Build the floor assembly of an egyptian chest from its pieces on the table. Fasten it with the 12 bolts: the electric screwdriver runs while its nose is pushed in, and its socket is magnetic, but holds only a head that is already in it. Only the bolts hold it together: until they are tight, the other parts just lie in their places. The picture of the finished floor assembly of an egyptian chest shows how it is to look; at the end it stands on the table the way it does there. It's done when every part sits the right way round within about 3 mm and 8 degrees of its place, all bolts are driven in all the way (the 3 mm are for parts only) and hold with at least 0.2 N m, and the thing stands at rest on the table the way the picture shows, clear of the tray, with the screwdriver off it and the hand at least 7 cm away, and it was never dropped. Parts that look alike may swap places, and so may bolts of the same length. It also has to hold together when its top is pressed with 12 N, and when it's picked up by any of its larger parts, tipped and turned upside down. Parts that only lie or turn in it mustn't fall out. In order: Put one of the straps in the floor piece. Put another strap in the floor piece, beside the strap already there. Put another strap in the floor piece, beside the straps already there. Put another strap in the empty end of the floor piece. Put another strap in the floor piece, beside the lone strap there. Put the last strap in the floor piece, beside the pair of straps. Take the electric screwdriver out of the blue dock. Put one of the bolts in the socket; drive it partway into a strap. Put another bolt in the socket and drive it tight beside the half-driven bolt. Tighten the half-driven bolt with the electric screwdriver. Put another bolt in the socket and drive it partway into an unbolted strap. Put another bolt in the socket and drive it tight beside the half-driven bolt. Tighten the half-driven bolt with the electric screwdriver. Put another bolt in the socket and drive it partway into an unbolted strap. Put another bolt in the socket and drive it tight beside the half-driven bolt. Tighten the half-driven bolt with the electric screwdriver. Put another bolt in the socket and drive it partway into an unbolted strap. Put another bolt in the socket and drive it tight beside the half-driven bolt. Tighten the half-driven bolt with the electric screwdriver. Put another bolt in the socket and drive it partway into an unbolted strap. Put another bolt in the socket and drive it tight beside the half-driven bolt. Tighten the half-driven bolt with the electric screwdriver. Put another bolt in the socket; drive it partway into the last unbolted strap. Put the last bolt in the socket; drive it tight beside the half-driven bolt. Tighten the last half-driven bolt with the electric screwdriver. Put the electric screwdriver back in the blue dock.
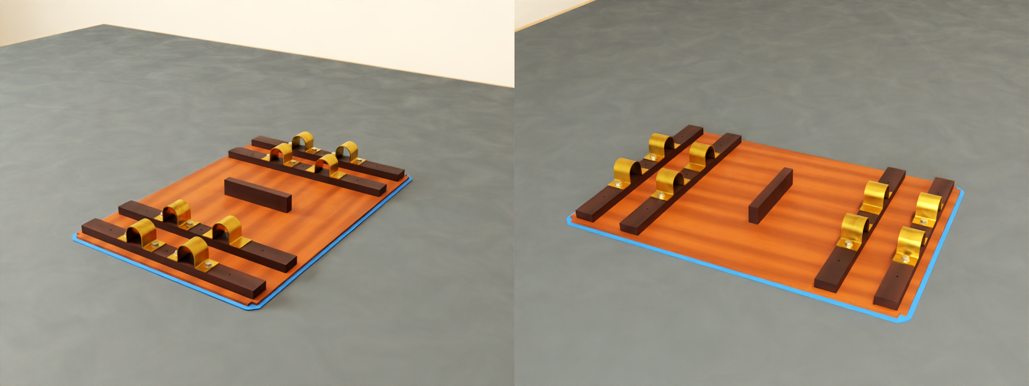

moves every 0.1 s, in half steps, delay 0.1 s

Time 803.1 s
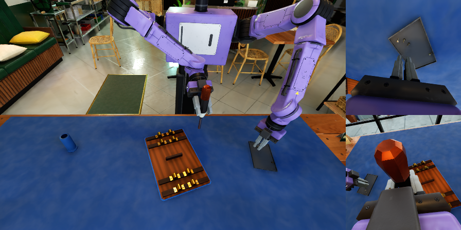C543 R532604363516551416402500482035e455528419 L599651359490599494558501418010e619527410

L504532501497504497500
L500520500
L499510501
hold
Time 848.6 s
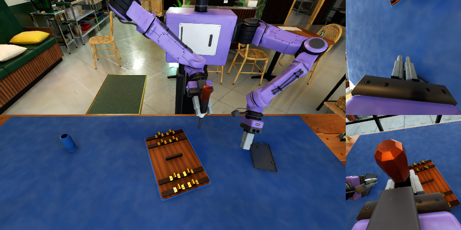C543 R531604363515553416402500482035e458524421 L588646352489586450504551586009e653563428

L636506459549500441500
L635504463553500442500e448470444
L628504467551500447500
L611508473547500454500
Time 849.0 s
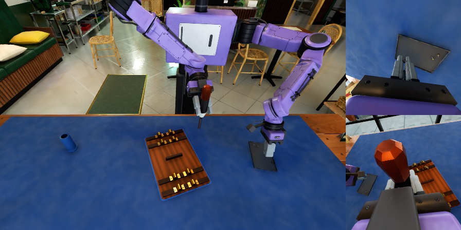C543 R532604363515553416402500482035e458524421 L611647346519595476517521596009e646558420

L588516478539500462500
L554526483523500475500
L527532490511500486500
L507530496
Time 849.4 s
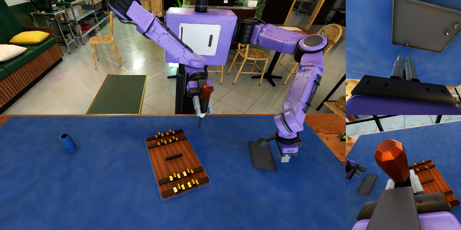C543 R532604362515553416402500482035e458524421 L623651343535593493519500598009e637559412

L501522499
L499512499
hold
hold
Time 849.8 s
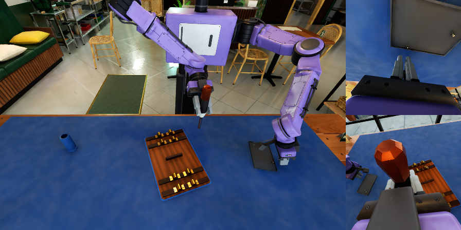C543 R532604363515553416402500482035e458524421 L623654343536593493519500598009e636560411

hold
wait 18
L501500501500500500491
L499502501
L496504504
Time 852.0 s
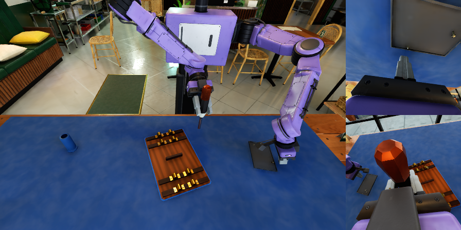C543 R532604363515553416402500482035e458524421 L623654343536593493519500598000e636560411

L491506506
L490508507500498500500
L491510506
L496510504
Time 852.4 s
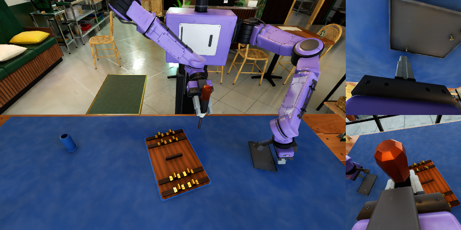C543 R532604363515553416402500482035e458524421 L622655343536593494518500598000e635561411

L499508501
L501506501
L499502501
L494500503
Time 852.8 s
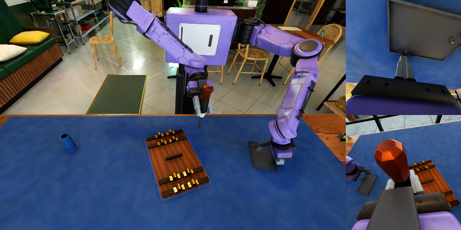C543 R532604363515553416402500482035e458524421 L622657344536593494518500598000e635562411

L491500503
L490500504
L490502504
L489502503
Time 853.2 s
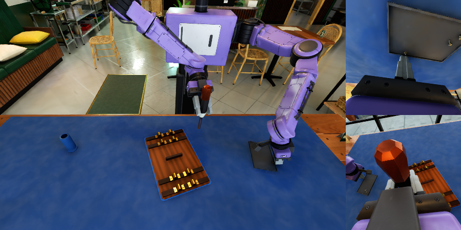C543 R532604363515553416402500482035e458524421 L620657344536593494518500598000e634562411

L487502504
L486500503
L484502504
L500500500
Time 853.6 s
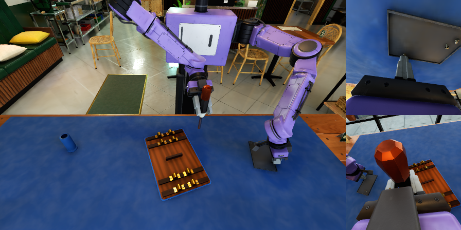C543 R532604363515553416402500482035e458524421 L618657344536593494518500598000e633562410

hold
hold
L503500500
hold
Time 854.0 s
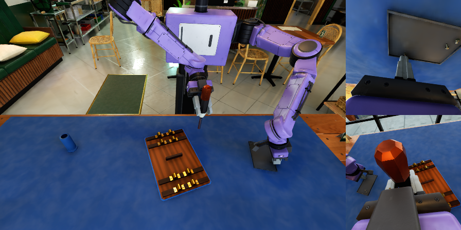C543 R532604362515553416402500482035e458524421 L619657344536593494518500598000e634562410

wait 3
L501498501
L503492500
L506484500501500501514
L508478500501500507510
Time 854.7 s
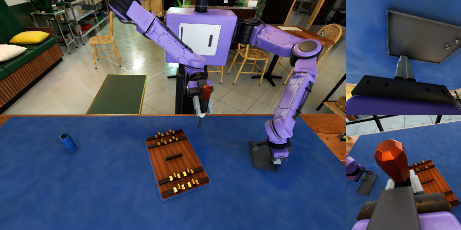C543 R532604363515553416402500482035e458524421 L619656344536593494518500598000e634561410

L513474499503500514500
L517474497504500524500
L518476496505500531500
L520480497507500535500
